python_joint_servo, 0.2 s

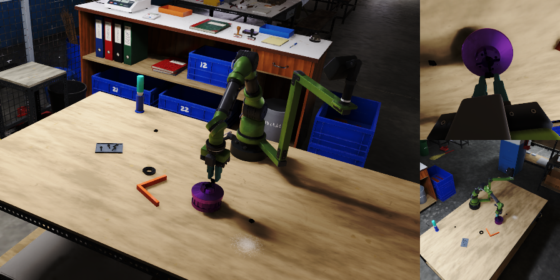R joints -39 29 7 96 -24 74 -13, 295 292 104, -11 -9 -99, 64 -77 0, 19. Camera 853 1462 948, -36 -80 -47, -93 36 10
arm.servo_j([-0.679, 0.509, 0.127, 1.673, -0.418, 1.295, -0.235])
arm.gripper.move(0.019)

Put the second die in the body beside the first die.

arm.servo_j([-0.678, 0.443, 0.133, 1.753, -0.373, 1.149, -0.177])
arm.gripper.move(0.016)
